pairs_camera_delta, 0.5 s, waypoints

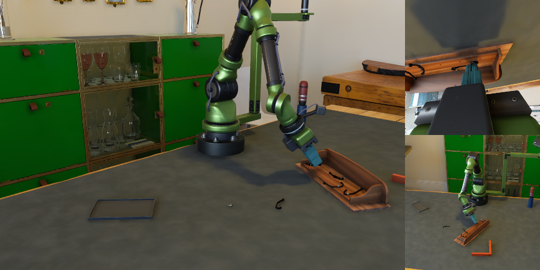R 329 74 1126, 56 74 37, -25 -28 93, 1. Camera 443, 0 -96 -29

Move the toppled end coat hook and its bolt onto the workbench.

position x=-93 y=+14 z=-41 rotation rx=+0.8 ry=-9.7 rz=-5.3 grip=-1
